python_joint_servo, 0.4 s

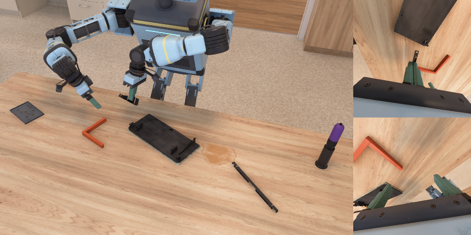R joints 107 45 -76 91 -74 97 92, 496 -215 116, -33 29 -90, -70 -71 3, 110. L joints 139 10 -109 106 -86 59 -6, 452 -51 132, 16 -20 -97, 97 -17 20, 0. Torso joints 361. Base. Camera 1438 456 942, -73 -22 -65, -30 95 1
right.servo_j([1.870, 0.784, -1.319, 1.583, -1.287, 1.687, 1.600])
right.gripper.move(0.110)
left.servo_j([2.426, 0.176, -1.906, 1.847, -1.508, 1.031, -0.108])
left.gripper.move(0.000)
torso.move(0.361)
base.move(0.000, 0.000, 0.000)

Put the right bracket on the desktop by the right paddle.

right.servo_j([1.862, 0.785, -1.324, 1.580, -1.295, 1.682, 1.592])
left.servo_j([2.393, 0.186, -1.957, 1.827, -1.469, 1.058, 0.320])
torso.move(0.365)
